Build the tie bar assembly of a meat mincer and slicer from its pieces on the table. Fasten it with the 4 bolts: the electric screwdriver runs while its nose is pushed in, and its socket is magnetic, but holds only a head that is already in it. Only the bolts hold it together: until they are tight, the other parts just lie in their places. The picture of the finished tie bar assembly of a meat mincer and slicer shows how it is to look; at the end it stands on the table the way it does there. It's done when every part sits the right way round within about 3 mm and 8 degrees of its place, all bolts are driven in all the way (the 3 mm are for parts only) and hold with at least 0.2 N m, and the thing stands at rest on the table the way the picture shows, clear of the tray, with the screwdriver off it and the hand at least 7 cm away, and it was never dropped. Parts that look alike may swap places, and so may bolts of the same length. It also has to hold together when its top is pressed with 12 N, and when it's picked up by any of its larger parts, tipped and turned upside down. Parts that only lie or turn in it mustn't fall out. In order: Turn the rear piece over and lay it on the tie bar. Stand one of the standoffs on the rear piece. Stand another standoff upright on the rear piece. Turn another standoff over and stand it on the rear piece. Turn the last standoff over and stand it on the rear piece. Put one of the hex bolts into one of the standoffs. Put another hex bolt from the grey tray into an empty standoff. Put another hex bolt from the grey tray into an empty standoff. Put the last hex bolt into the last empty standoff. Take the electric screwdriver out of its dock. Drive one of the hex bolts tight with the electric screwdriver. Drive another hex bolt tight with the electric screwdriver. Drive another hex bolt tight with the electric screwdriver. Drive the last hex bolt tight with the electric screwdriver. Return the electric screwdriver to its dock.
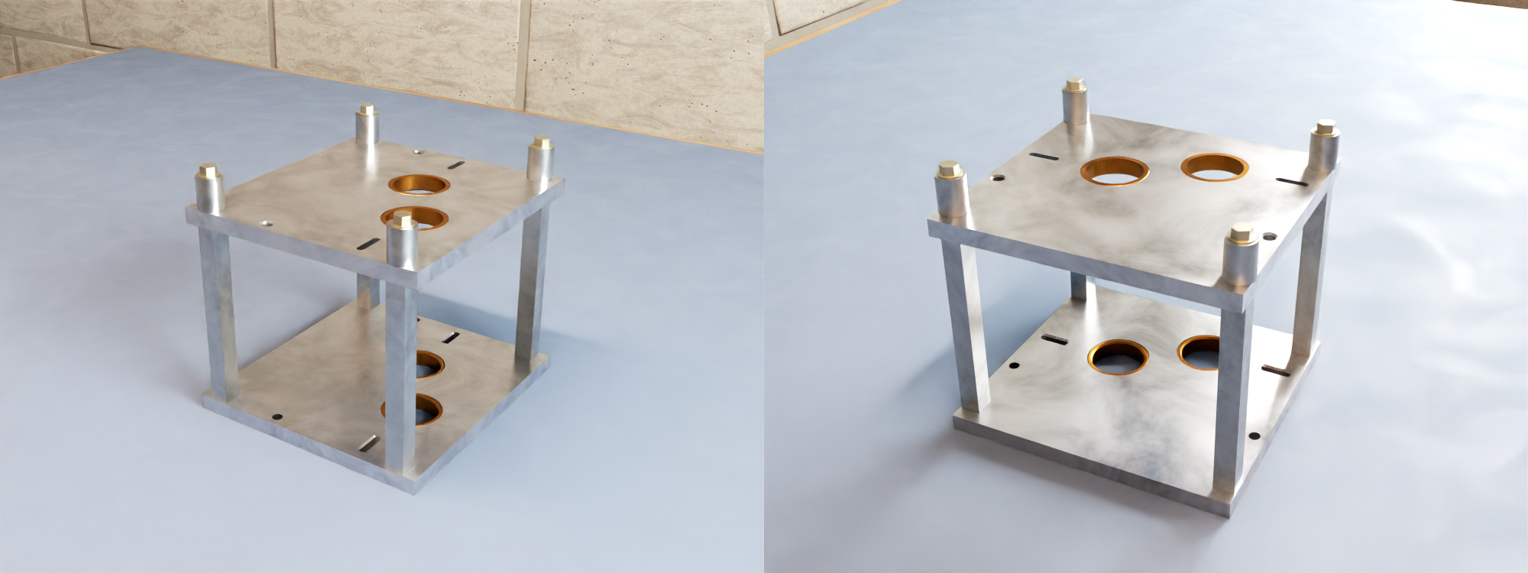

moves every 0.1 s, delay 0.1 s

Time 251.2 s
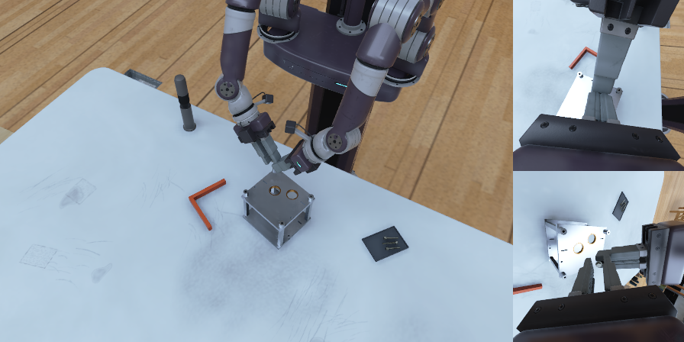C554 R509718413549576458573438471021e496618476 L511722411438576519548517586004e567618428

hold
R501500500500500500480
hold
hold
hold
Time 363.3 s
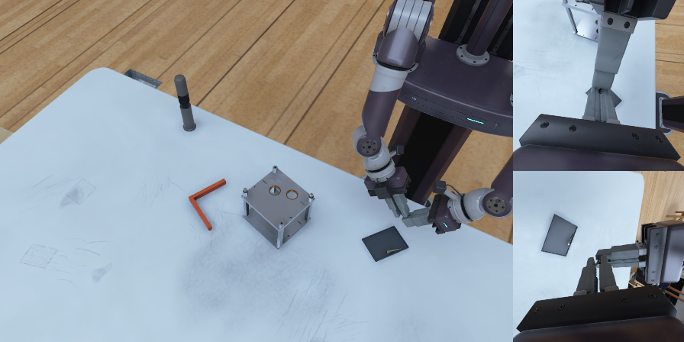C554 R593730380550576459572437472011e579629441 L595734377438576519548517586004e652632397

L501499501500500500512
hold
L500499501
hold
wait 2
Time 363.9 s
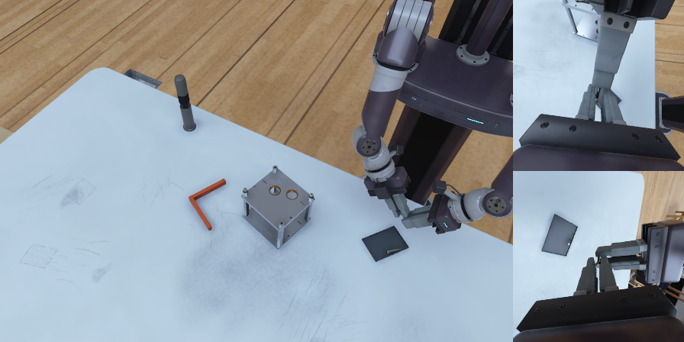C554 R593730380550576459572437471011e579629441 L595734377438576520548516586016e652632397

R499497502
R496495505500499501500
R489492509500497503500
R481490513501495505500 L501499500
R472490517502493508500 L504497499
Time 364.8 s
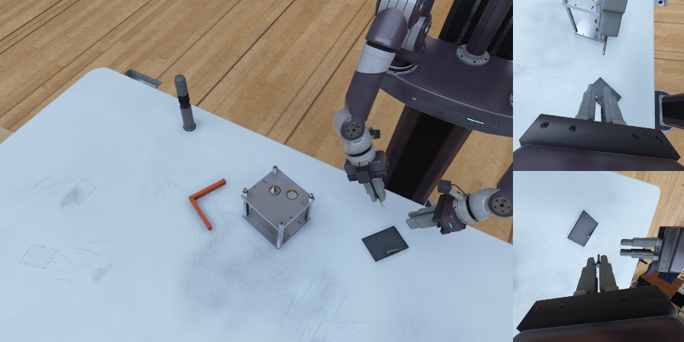C554 R573724391542584467585450481011e572621448 L599732376439577520550518584016e654629396

R453498525504498510500 L527494495491519493500
R453498526504499509500 L532496494488524491500
R452498526504499509500 L537499494486528489500
R452499526505499509500 L542500492485530489500
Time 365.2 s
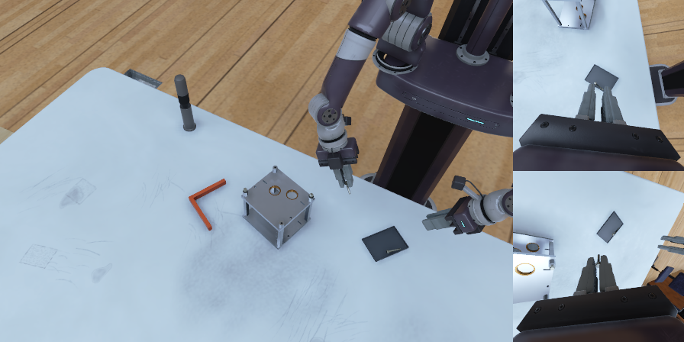C554 R555724400533590472590461481011e567620451 L609731374452584524571522567016e657625395

R452500527506498509500 L547501490484531489500
R452500528506497509500 L548501489484532489500
R453499528507495510500 L545501491485532488500
R454501527508491512500e488507504 L539501492485533489500
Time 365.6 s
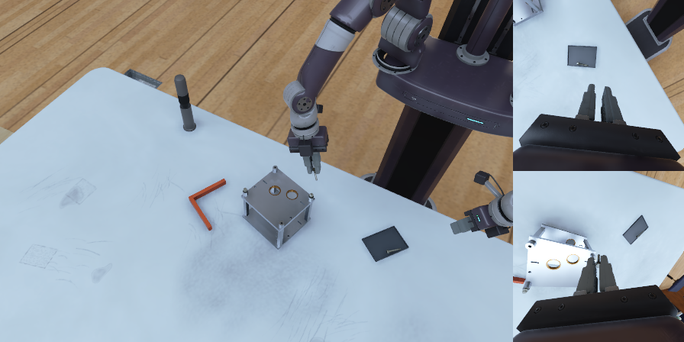C554 R535724411523595479595473482011e559620454 L628731370475595519595520524016e660621396

R457504525509488513500 L533501492486532490500
R464505521510486513500 L525500493488529491500
R472506516509486512500 L517499495491524493500
R482507511507489509500 L510500498494518495500
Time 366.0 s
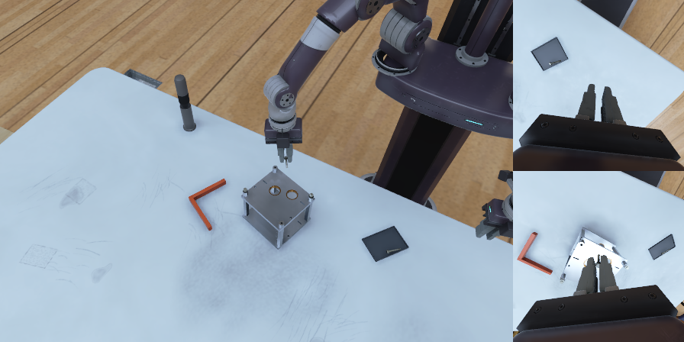C554 R515726422507600495600493499011e554623455 L643731366496600505596505472016e662618401

R490505506504493506500 L505500499496512497500
R497502503502496503500 L503499500
L502499501
hold
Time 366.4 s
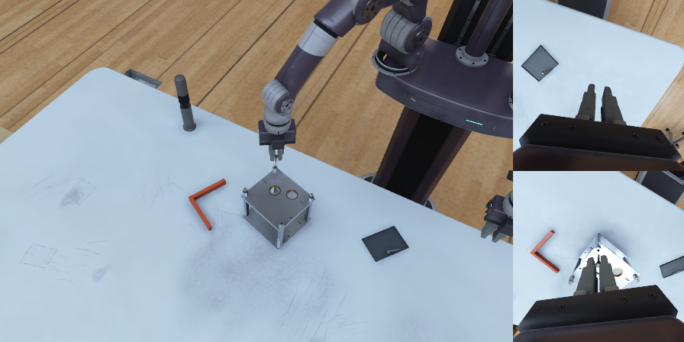C554 R511728424501600500600499508011e554624454 L645732365500600500591500458016e662617402

hold
hold
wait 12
R500501502
R500503503
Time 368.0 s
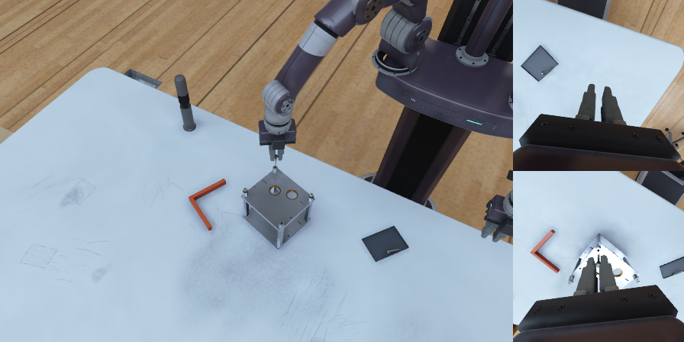C554 R511728424501600500600499508011e553624454 L645732365500600501591500458016e662617402

R500504503500500501500
R501504502
R501503501
R501503500
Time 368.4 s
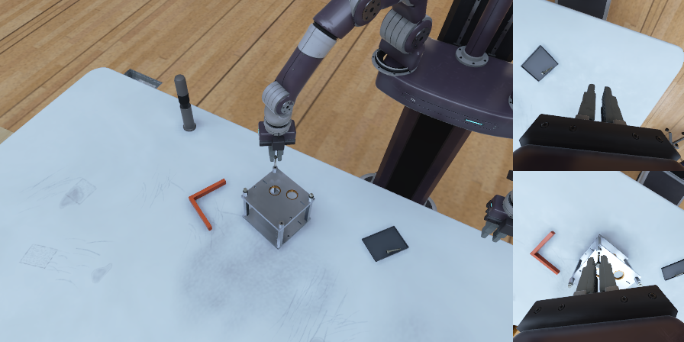C554 R511730425500600500600500508011e553625454 L645732365500600501591500458016e662617402

R501504500
R501504501
R501504501
R501503501
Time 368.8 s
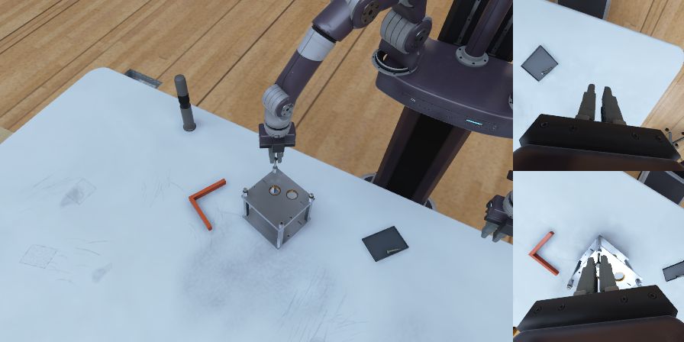C554 R511732425500600501600500508011e552627454 L645732365500600501591500458016e662617402

R501503501
R500504501
R500504501
R500504501
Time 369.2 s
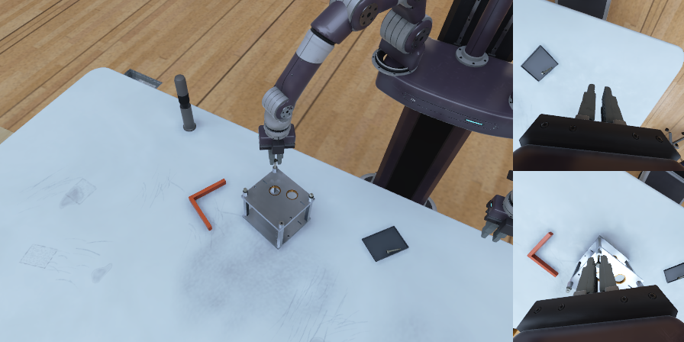C554 R511734425500600501600500508011e552628453 L645732365500600501591500458016e662617402

R501504501
R501504500
R501503500
R501503501
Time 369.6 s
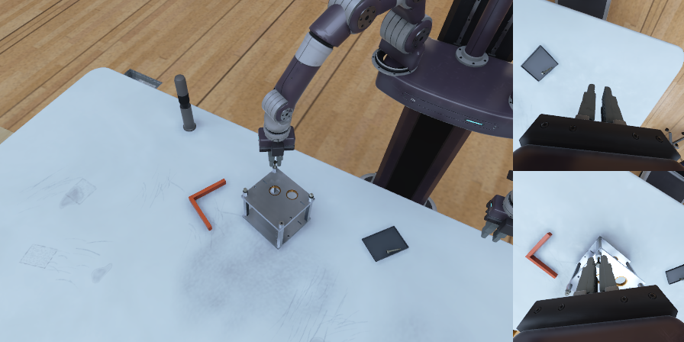C554 R511736425500600501600500508011e551629453 L645732365500600501591500458016e662617402

R501504501
R501504501
R501504501
R501503501
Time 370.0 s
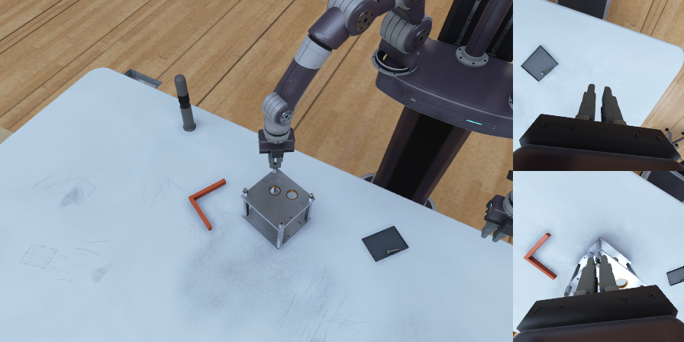C554 R511738425500600501600500508011e551630453 L645732365500600501591500458016e662617402

R500503501
R500503500
R501503500
R501502500
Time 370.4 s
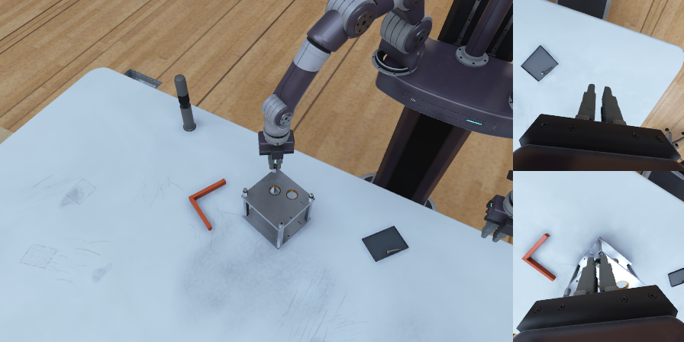C554 R511740425500600501600500508011e550632452 L645732365500600501591500458016e662617402

R501501501
R501499501
hold
hold
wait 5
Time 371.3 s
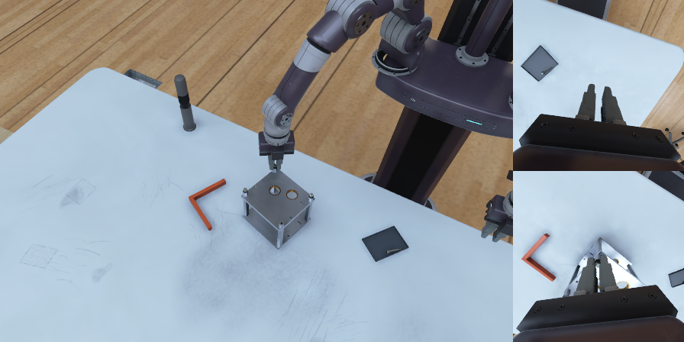C554 R511740425500600501600500508011e550632452 L645732365500600501591500458016e662617402

R501499500500492500500
R501499500500481500500
R501499501500469500500
R501499501500459500500
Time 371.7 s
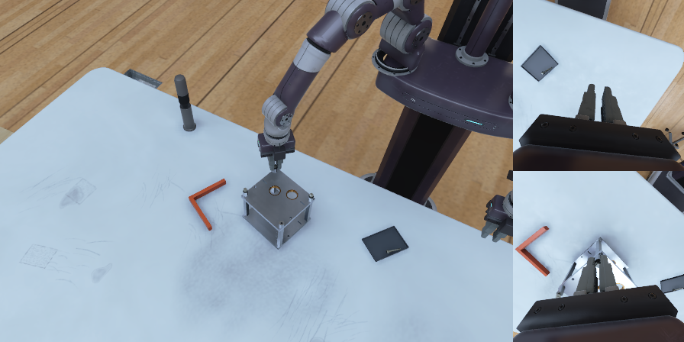C554 R511740425500600500594500534011e550632452 L645732365500600501591500458016e662617402

R501499501500454500500
R501500501500452500500
R501500501499451500500
R501500501499453500500
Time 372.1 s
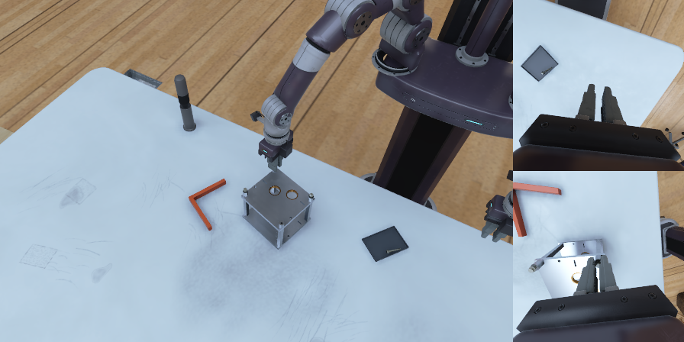C554 R511740425500600499549500587011e549631452 L645732365500600501591500458016e662617402

R501499501500453501500
R501499501500452501500
R501500501500460500500
R501500501500471500500
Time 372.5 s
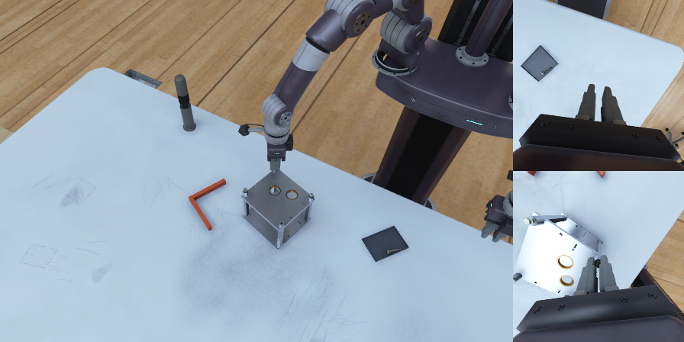C554 R511740425500600499491501600011e549631452 L645732365500600501591500458016e662617402

R501500501500492500500
R501501501500514500500
R501501501501533500500
R501501501501547500500
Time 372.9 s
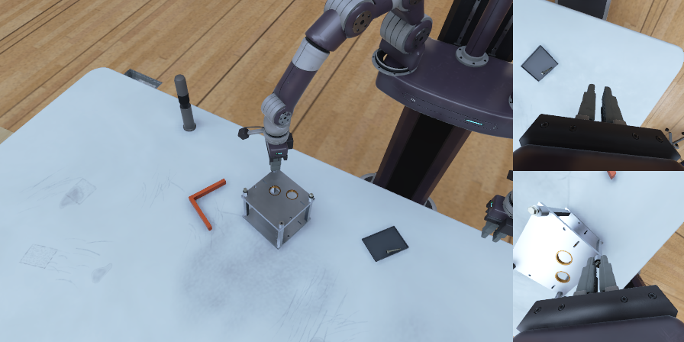C554 R511740425500600498491502600011e549631452 L645732365500600501591500458016e662617402

R501501500500554499500e502504500
R501501500499555499500
R501501500500555500500
R501501500500555500500
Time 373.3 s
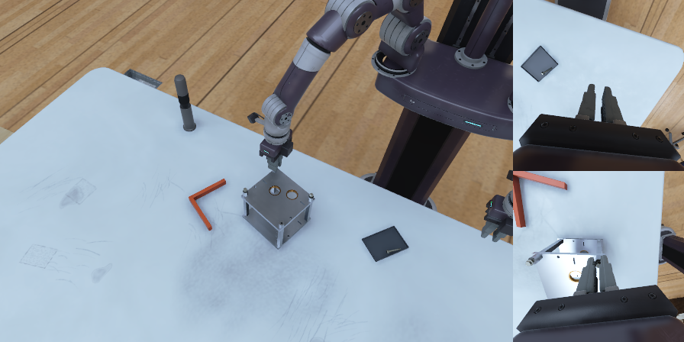C554 R511741425500600500571501571011e550632452 L645731366500600501591500458016e662618402

R501501500500555500500
R501501500499555500500
R500501500499555500500
R500500500499555500500
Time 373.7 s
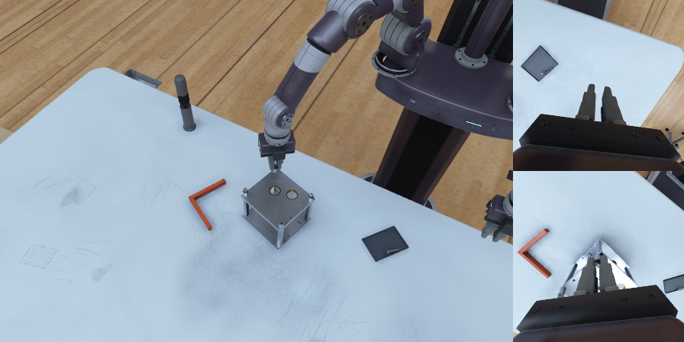C554 R511741425499600501600501508011e550632452 L645732365500600501591500458016e662618402

R500500500499555500500
R500501500499555500500
R500501500499555500500
R500501500499555501500
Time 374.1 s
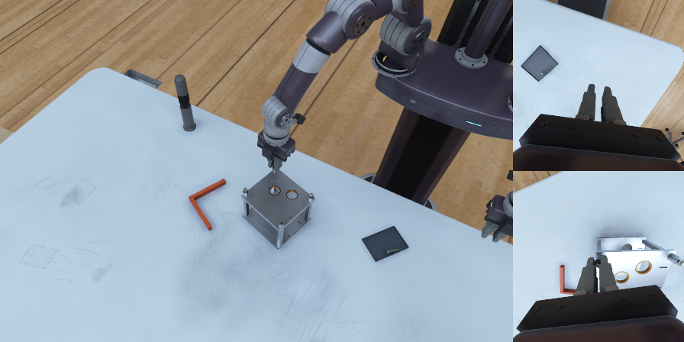C554 R511741425501600502574501433011e549632451 L645732365500600501591500458016e662618402

R500501500500556501500
R499501500500555500500
R499501500499555500500e501504502
R500500500499555501500 Le499498497
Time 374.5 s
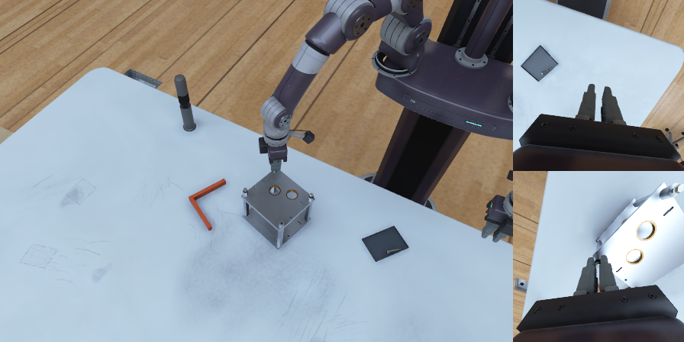C554 R511741425502600502503502400011e549632451 L645732365500600501591500458016e662618402

R500500501500556501500e501502501
R500500501500555501500
R500500501500555501500
R500500501500555501500
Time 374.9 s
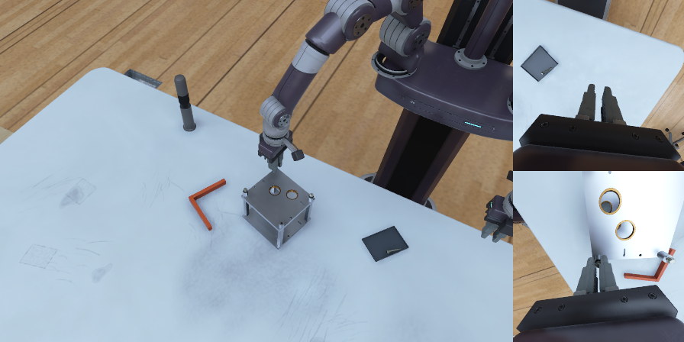C554 R511741425502600501422502437011e549633452 L645732365500600501591500458016e662618402

R500500501500555500500
R500500501500555500500
R500500501500554501500
R501501501500553501500
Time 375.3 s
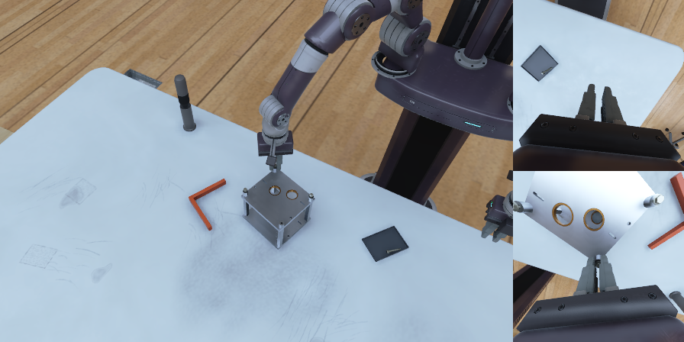C554 R511741425502600500401502514011e549632452 L645732365500600501591500458016e662618402

R501501501500545500500
R501500501500534500500
R501500501501519500500
R501500501501507500500
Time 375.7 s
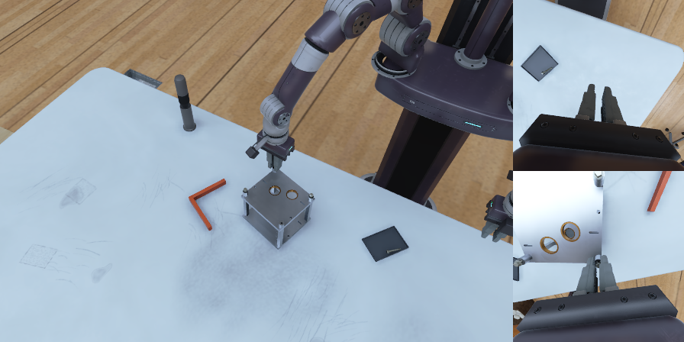C554 R511741425502600499420502560011e549632452 L645732365500600501591500458016e662618402

hold
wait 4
R501498501
R501496501
hold
